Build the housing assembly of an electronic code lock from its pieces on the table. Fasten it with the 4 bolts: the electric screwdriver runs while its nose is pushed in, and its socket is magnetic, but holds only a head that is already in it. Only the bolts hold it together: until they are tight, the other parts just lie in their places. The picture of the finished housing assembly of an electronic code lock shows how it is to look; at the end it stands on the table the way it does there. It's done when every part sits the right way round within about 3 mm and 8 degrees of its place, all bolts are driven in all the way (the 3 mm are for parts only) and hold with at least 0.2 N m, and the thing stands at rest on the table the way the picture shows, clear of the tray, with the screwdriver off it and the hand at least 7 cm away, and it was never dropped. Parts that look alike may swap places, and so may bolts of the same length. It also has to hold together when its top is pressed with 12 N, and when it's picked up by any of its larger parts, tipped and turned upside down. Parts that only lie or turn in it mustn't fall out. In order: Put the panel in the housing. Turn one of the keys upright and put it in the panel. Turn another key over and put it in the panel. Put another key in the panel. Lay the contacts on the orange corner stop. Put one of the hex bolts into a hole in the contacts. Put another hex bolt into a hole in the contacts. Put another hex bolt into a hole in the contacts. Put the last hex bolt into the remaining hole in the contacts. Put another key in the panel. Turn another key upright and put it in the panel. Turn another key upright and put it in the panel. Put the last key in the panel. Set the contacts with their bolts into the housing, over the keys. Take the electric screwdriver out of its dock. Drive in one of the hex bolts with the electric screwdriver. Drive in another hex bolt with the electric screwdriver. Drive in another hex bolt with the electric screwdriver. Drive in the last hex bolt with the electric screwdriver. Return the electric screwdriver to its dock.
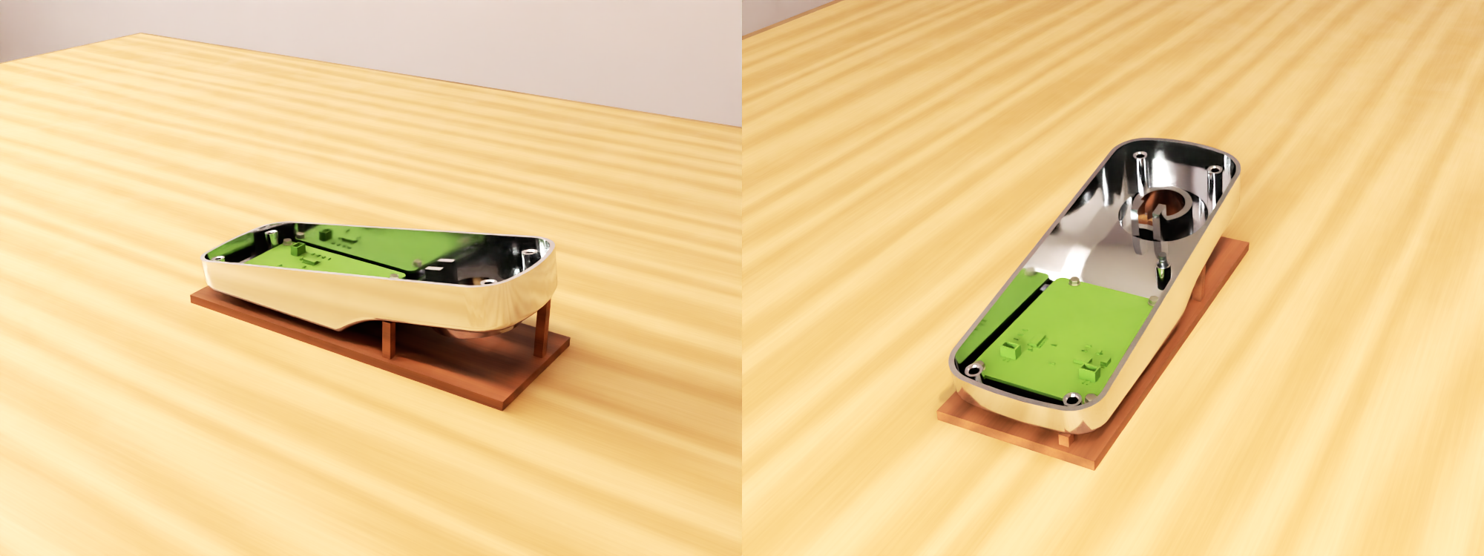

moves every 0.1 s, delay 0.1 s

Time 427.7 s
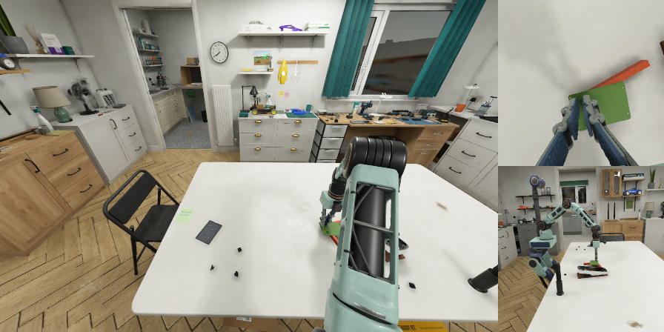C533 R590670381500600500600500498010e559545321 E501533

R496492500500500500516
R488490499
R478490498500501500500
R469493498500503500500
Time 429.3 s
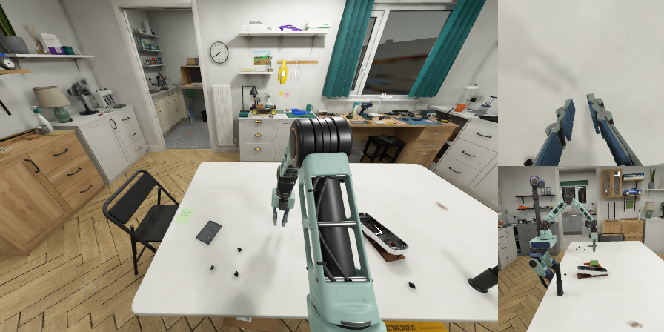C533 R530665379501600499599499484026e525533317 E501533

R455500498500503500500
R454500498500503500500
R452499497500503500500
R453500497500503501500
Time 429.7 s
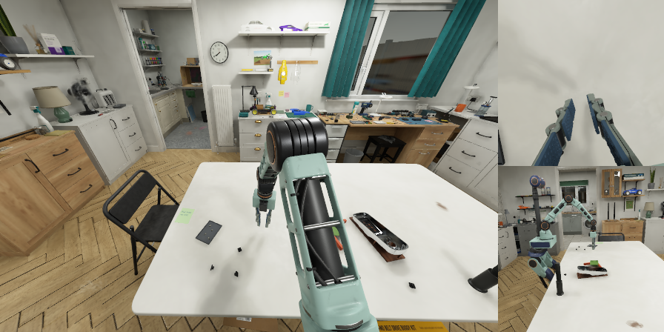C533 R510665378501600500598499480026e515533316 E501533

R452500497500503501500
R452499498500503500500
R452499497500503500500
R452500498500503501500
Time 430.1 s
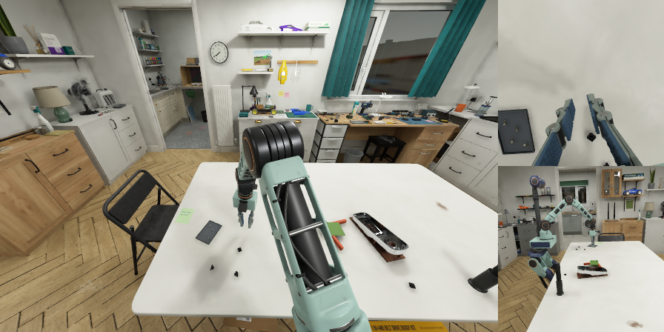C533 R489665377501600499597499475026e504535314 E501533

R452501498500503501500
R452501497500503500500
R453500497500503500500
R457500498500503500500
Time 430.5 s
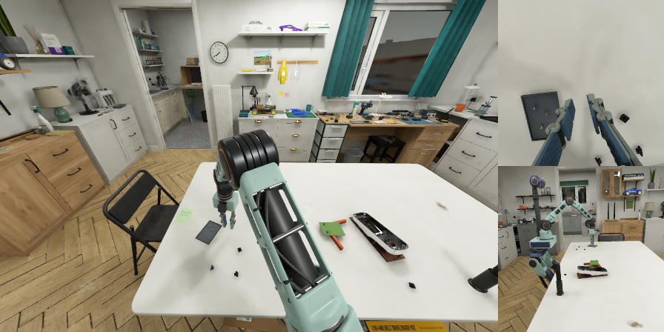C533 R469665376501600499596499471026e493539313 E501533

R462502499500502501500
R470508499500501501500
R480511499500501501500
R490510500
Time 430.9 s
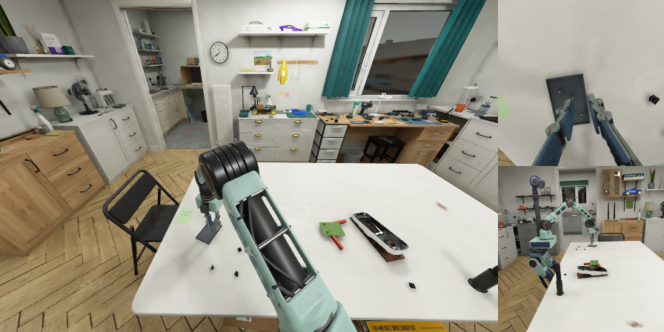C533 R452666375501600499595499468026e485545313 E501533

R497507501
hold
hold
hold
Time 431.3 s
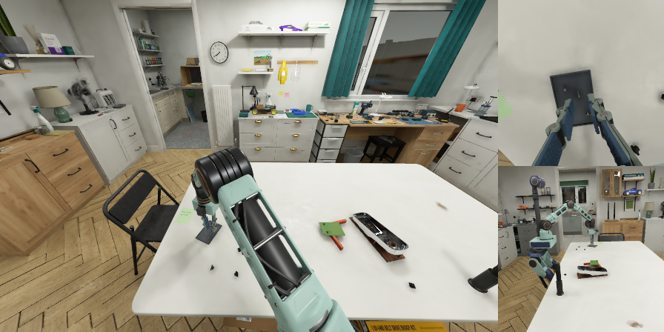C533 R450670375500600499594499467026e483548313 E501533

hold
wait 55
R500501500500500500486
R499502500
R499504500
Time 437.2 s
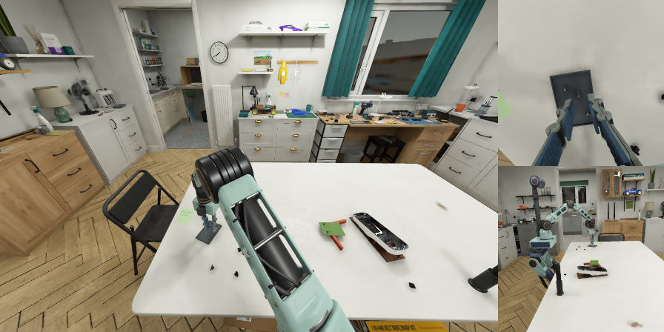C533 R450670375500600499594500467022e484548313 E501533

R499506500
R499508500
R499508500
R499507500
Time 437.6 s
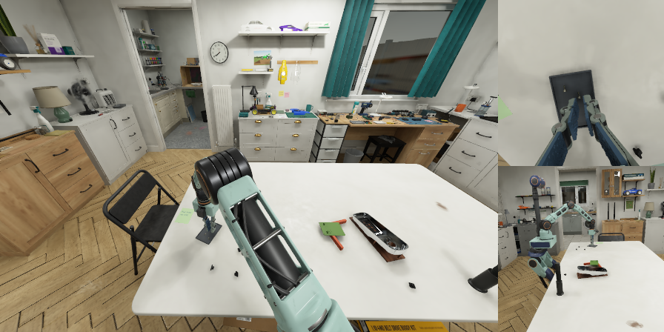C533 R449672375500600499594499467012e483549314 E501533

R499506500
R499506500
R500505500
R500503500
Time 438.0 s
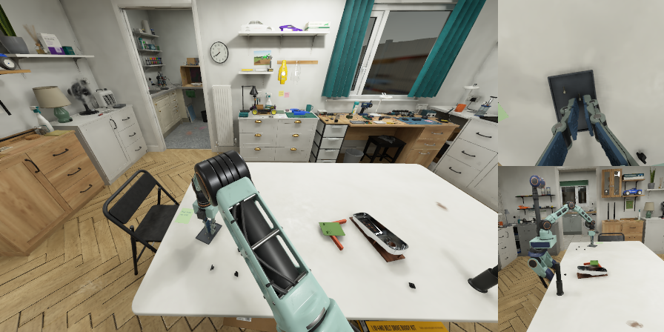C533 R449675375500600499594500467012e482551315 E501533

hold
R500502500
hold
R501502500500500500494
R501502500500500500494
R500502500500500500494
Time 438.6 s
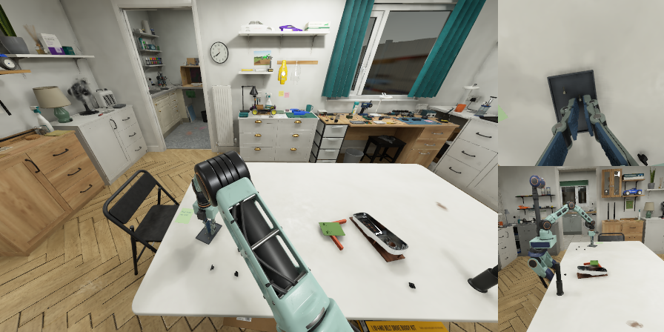C533 R449675375500600499594500467007e482551315 E501533

hold
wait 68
R501499500
R502496500500499499500
R509488501500497500500
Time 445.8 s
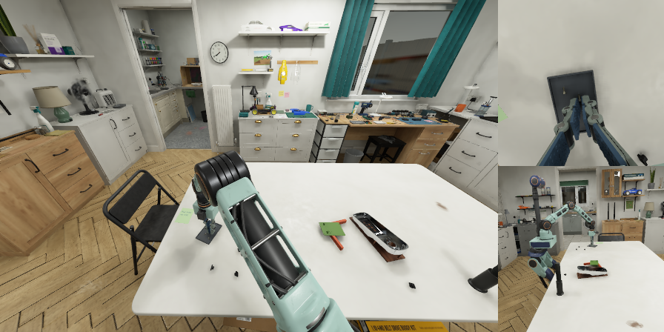C533 R449675375500600499595500467006e482551315 E501533

R517481501500495500500
R530479502500492500500e517479496
R539481500500489500500
R546486501499487500500
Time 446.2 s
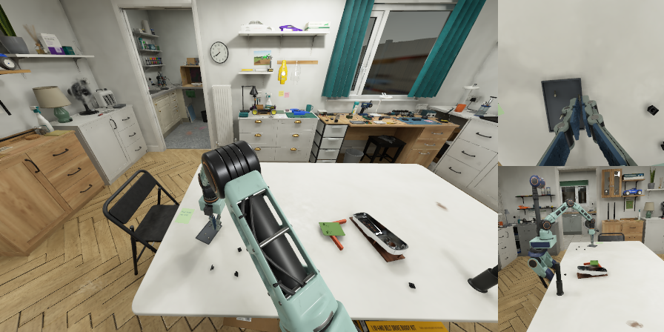C533 R459668376500600500597500477006e487545313 E501533

R549490502499486500500
R550495502500486499500
R551498502500486499500
R550499502499486500500
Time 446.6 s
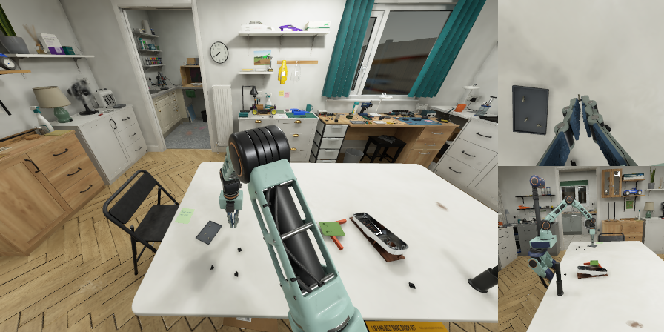C533 R480664376500600500600500497006e500537314 E501533

R550499502499486500500
R551500501500486499500
R550500501500486499500
R550500502500485500500
